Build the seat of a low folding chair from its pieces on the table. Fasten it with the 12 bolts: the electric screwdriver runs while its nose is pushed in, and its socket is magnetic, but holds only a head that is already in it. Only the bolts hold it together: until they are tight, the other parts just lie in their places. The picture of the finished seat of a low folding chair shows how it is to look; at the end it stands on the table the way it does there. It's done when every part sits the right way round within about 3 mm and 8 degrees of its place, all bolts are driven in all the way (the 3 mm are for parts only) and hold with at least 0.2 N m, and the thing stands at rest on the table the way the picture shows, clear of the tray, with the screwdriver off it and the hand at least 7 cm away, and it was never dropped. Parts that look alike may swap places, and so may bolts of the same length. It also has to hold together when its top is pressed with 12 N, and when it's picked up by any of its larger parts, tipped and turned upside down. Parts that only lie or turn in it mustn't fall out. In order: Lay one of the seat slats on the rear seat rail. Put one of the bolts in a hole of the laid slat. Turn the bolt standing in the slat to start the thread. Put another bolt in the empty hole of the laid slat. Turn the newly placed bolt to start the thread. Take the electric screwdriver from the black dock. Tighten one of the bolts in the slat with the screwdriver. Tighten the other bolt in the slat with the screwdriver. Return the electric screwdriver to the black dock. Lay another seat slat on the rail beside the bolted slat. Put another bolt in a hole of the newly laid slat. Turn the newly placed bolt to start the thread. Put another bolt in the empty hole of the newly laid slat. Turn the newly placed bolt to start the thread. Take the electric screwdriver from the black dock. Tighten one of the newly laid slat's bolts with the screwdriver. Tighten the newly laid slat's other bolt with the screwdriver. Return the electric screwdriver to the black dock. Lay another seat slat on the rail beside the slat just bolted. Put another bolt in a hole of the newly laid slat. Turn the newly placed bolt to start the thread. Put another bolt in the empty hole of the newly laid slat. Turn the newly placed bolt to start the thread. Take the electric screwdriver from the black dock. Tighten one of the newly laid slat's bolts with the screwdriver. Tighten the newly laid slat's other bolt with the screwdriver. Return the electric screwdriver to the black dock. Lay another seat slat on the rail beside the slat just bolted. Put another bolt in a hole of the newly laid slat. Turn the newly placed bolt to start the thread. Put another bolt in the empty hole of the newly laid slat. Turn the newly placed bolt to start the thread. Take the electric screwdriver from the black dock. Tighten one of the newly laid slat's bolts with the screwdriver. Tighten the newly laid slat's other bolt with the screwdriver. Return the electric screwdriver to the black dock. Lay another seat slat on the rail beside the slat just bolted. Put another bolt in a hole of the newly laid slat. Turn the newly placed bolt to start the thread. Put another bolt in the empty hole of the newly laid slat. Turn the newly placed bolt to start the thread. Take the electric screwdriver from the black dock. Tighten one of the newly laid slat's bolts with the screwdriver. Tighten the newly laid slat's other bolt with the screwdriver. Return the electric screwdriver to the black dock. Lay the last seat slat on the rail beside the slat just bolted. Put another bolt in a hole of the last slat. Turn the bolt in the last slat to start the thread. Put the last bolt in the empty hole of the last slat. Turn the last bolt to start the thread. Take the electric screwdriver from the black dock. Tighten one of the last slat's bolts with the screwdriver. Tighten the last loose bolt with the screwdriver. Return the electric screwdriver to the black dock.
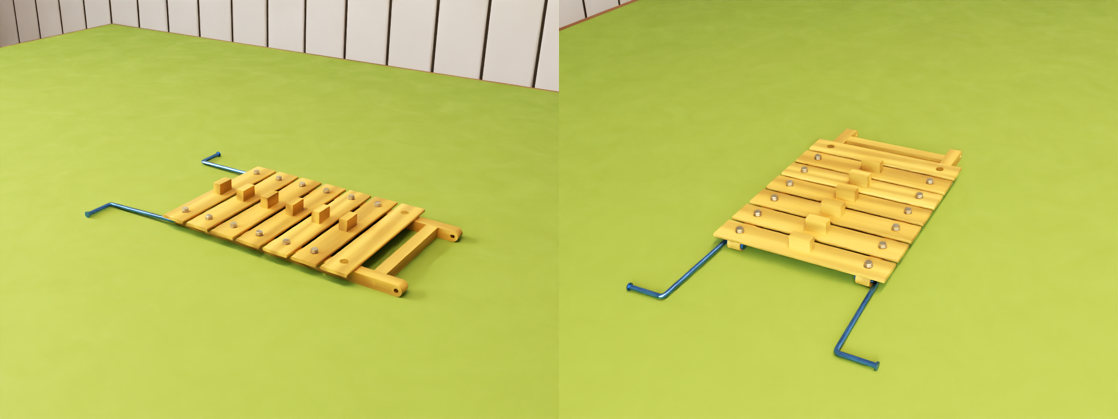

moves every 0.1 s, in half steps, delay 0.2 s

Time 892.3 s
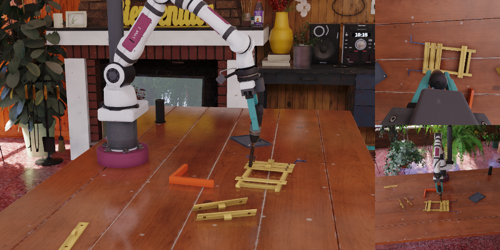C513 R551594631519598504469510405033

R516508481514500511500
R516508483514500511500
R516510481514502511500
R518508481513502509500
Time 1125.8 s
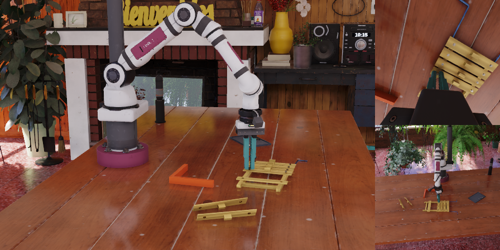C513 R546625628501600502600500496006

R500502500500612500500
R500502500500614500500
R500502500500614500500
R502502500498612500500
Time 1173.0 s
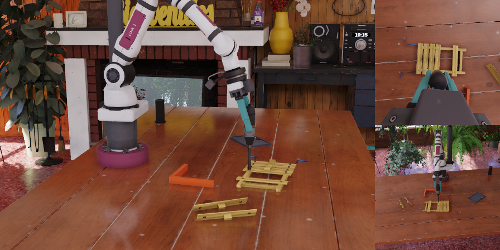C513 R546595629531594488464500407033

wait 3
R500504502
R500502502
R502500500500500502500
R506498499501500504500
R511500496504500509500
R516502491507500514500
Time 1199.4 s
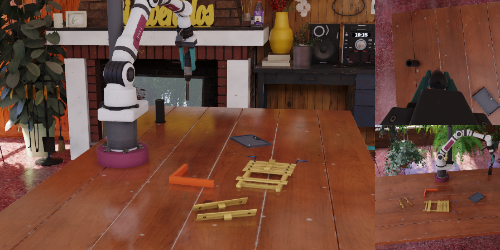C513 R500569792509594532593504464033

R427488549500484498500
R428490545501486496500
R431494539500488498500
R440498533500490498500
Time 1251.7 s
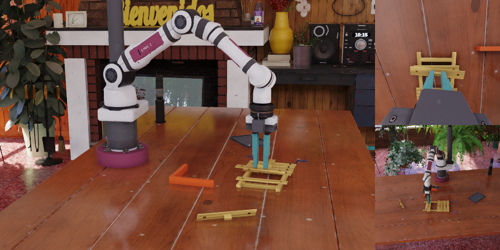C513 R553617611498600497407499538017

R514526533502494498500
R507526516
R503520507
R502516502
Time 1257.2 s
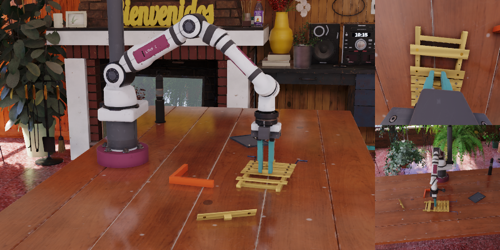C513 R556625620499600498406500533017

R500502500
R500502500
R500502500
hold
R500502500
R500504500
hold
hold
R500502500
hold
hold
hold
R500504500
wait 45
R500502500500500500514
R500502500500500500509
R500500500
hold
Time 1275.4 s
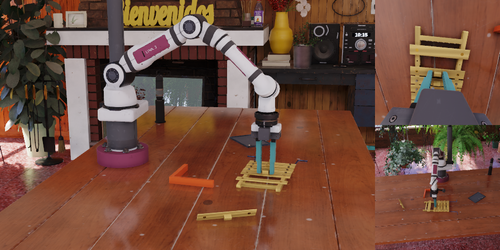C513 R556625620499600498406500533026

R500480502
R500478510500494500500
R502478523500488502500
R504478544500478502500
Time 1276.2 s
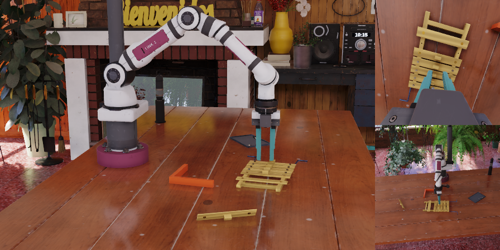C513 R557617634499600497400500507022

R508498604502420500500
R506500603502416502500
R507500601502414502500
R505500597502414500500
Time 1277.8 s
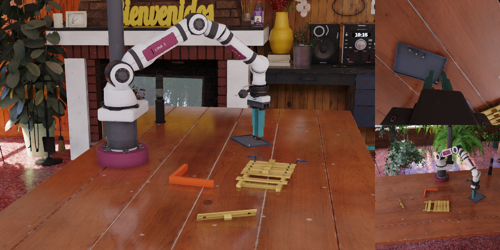C513 R563621714502600500564499423018

R504516531502484498500
R503514515
R503512505
hold
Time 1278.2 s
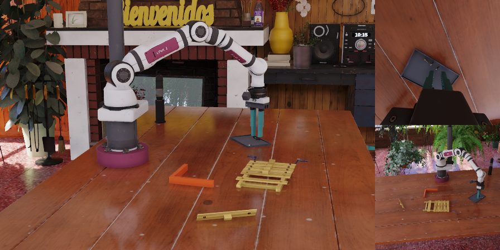C513 R563624722502600501575499433018

R502504500
hold
R500500500
R500498500500498500500
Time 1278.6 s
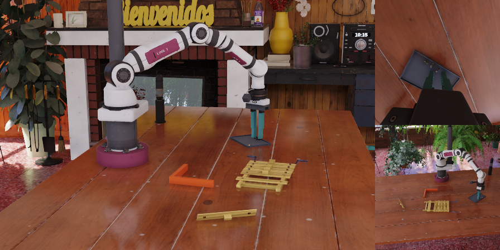C513 R564626722502600501574499433018

hold
R500500500
hold
hold
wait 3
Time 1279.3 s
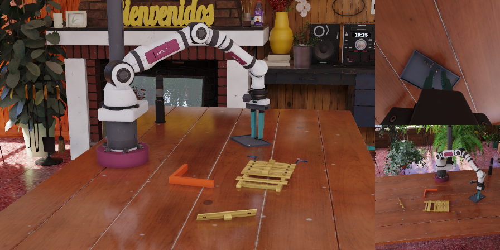C513 R564625722502600501575499434018

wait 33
R500502500
R500504500500502500500
R500506500
R500508500
R500510500
R500508500
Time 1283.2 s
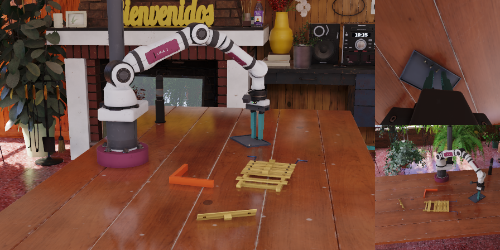C513 R564627722502600501574499433018

R502506502
hold
hold
R500500500500500500494
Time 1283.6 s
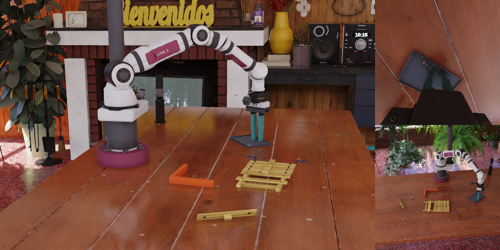C513 R564628722502600501574499433018

hold
hold
R500500500500500500495
R500500500500500500496
hold
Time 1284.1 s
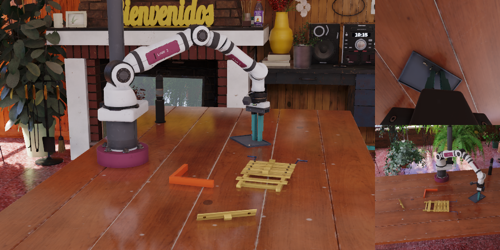C513 R564628722502600501574499433011

R500500500500500500497
hold
hold
hold
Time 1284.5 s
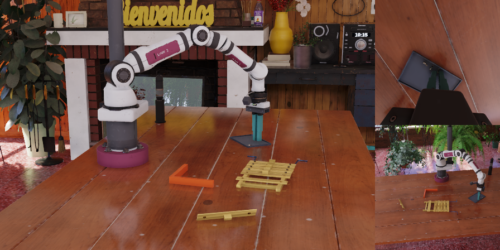C513 R564628722502600501574499433006

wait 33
R500498500
R500494500
R500492500
R498492500
R494494499
R492498498
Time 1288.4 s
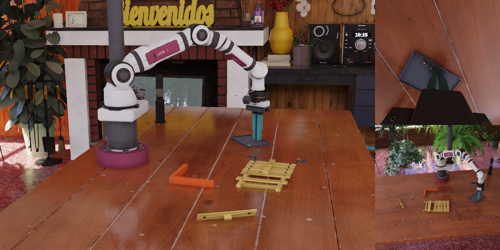C513 R564627722502600501574499433006

R492504498
R496508499
R500508500
R500508500500500500506
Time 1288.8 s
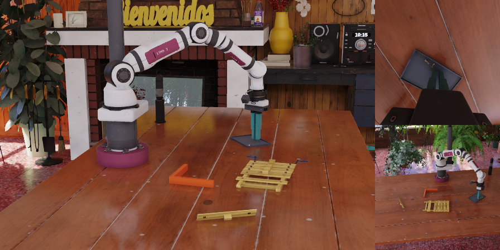C513 R562627722502600501574499433006

hold
hold
hold
hold
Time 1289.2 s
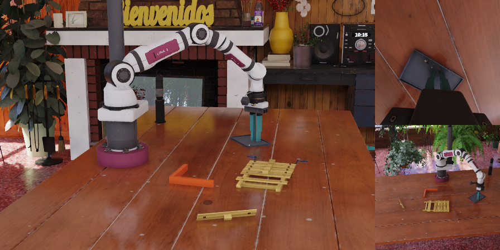C513 R562628722502600501574499433012

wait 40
R500498500
hold
R500494500
R500488500
R500482502503506496500
R499476504505516495503
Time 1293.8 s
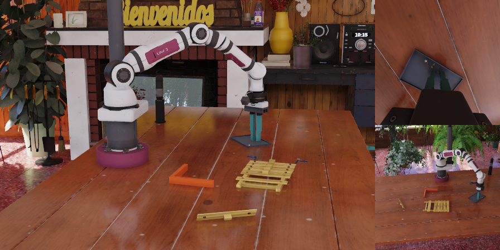C513 R562627722502600501574499433012

R499478504508526491500
R500484502508534489495
R500494500508534489500
R500506500508528491500
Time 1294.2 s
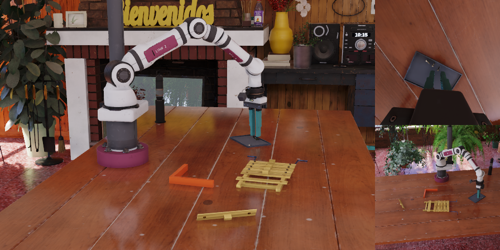C513 R562623722507600504567499425015

R500512500505518495500
R500512500
R500510500
R500506500
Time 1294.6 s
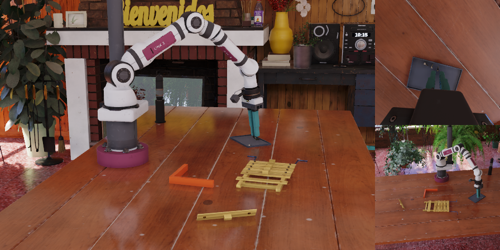C513 R562624723514599507550499413010

hold
hold
hold
hold
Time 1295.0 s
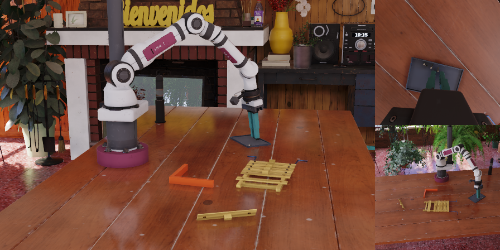C513 R562625723514599507550499413010

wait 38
R500502500500502500500
R500502500500504500500
R500506500500506498500
R500508500500506498500
R500510500500504500500
R500510500
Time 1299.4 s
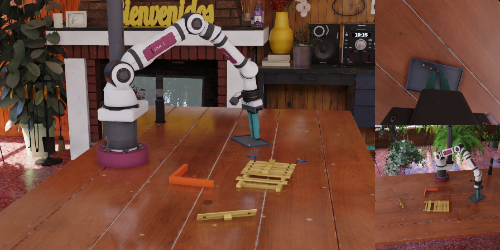C513 R562626723515599507547499412010

R500508500
R502506500
hold
hold
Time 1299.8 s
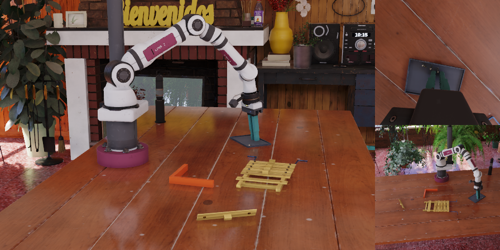C513 R562628722515599507546499411010

R500502500
R500502500500500500497
hold
hold
R500502500500500500497
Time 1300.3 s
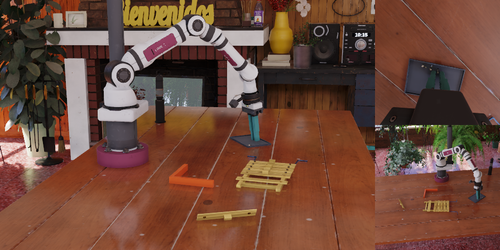C513 R562628723515599507546499411007

hold
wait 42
R500500500
R498496500
R498490500
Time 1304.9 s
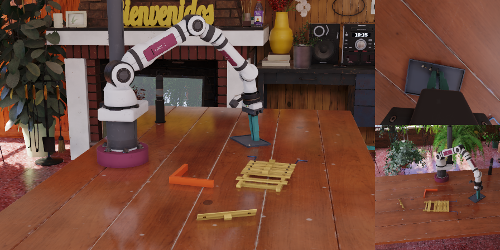C513 R562628723515599507546499411006

R498486498
R499484485498498502500
R502480472493496505500
R504478448488494508500
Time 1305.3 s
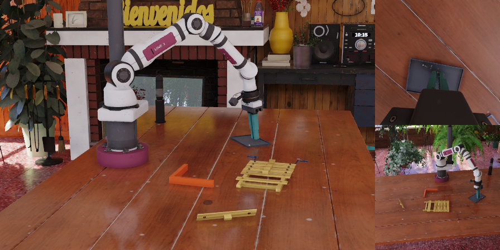C513 R561625721515599506546499411006

R507480424483488513500
R507486402476484518500
R506490389469480522500
R503488382462476525500
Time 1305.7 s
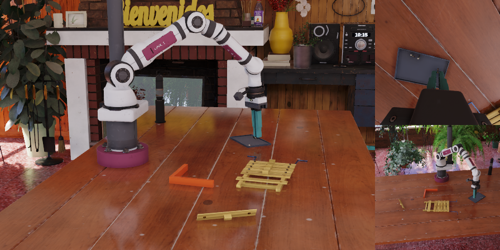C513 R563621709508600498552495415006

R503488380460472527500
R504488376456470528500
R504490374453470530500
R502490374453470531500
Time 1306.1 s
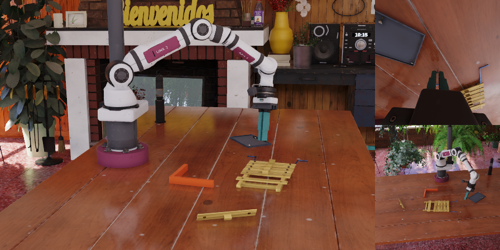C513 R564618681490595469571485431006

R504488376453470531500
R508488379453470531500
R511490380453470530500
R512494378456470528500
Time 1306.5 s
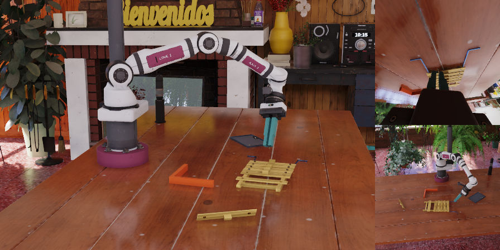C513 R565615655480576438587485454006

R512498378458472526500
R511500382462474525500
R510500388467478522500
R510506406475482515500
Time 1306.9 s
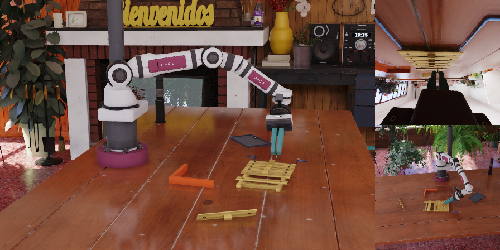C513 R568614630482551416597493475006

R510512427482486511500
R507518454488490508500
R505520474
R504520491
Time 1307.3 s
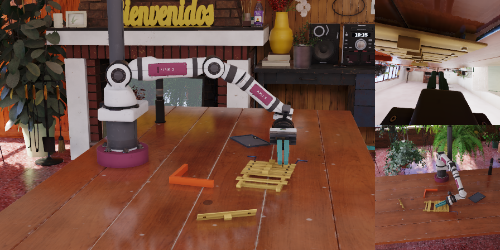C513 R569616614486538409599500485006

R503516496
R502510500
R502506500
hold
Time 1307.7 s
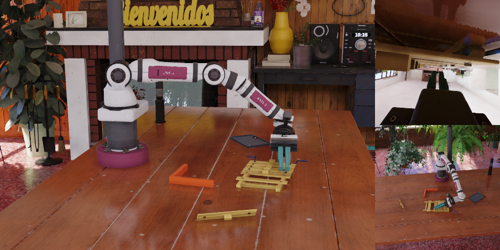C513 R570620613487537408599500486006

hold
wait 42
R498500500
R498502502498500498500
R498504502
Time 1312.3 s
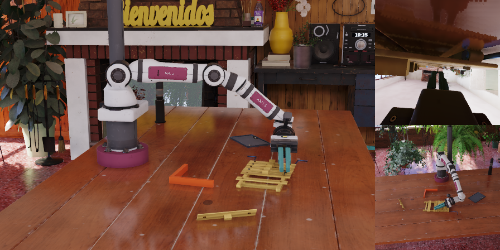C513 R570620613487537408599500486006

R500508502
R500510500
R500510500
hold
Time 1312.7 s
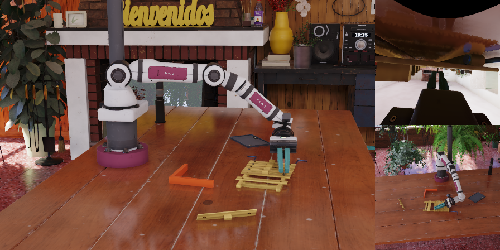C513 R570621613487537408599499486006

R500504500
hold
R500504500
hold
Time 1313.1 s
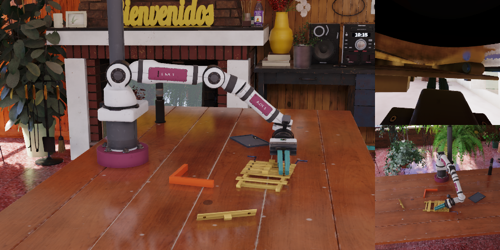C513 R570622613487536408599499486006

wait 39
R500502500
hold
hold
hold
hold
hold
hold
hold
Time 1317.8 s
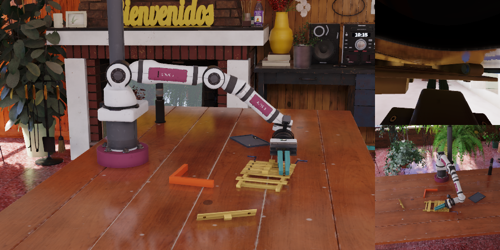C513 R570622613487536408599499486006

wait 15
R500502500500500500510
hold
hold
R500500500
hold
hold
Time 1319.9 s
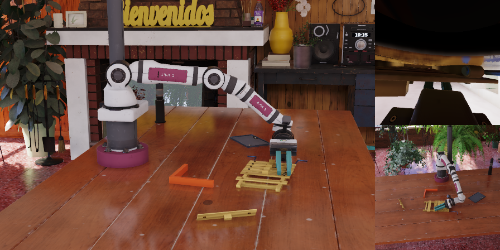C513 R570623613487536408599499486016

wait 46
R500498500
R498496500
R498492500
R500488500502500500500
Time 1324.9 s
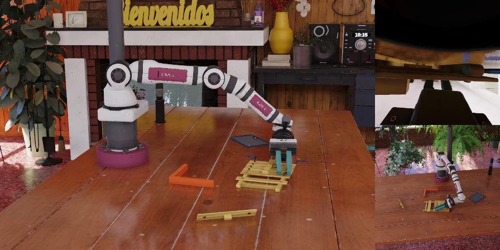C513 R570622613487536408599499486016

R502486498508496502500
R501486496516492503504
R501492496529486508500
R503498496545478511500
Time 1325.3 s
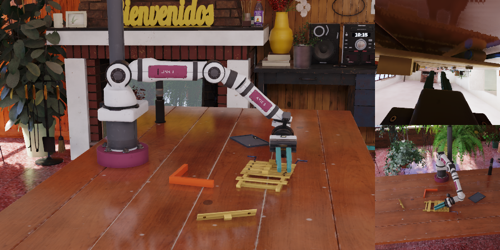C513 R570620612490541410599501489016

R504502499560470514500
R502506500570464516500
R502506502574462517500
R501504506574462517500
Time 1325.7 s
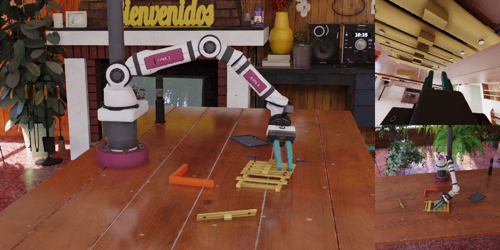C513 R571620612501574432599511513020

R501500506570464516500
R501500504566466515500
R501502504557470511500
R499504504545476509500
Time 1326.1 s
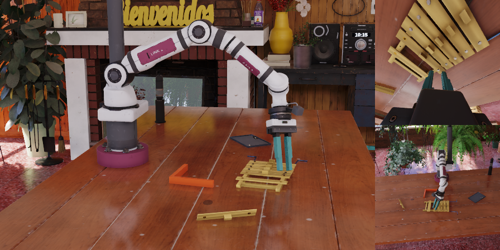C513 R571621613503597477590508543020

R499508504531484506500
R500514502518492503500
R500514500
R500512500
